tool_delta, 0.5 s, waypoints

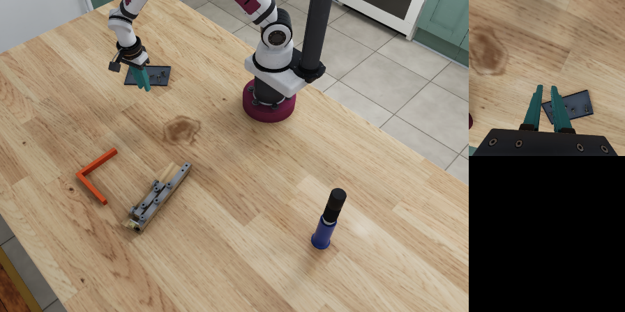R -288 869 924, 6 100 5, -87 3 50, 17. Camera 940, 0 80 60, 100 0 0

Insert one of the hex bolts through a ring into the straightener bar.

R425559526501497537500
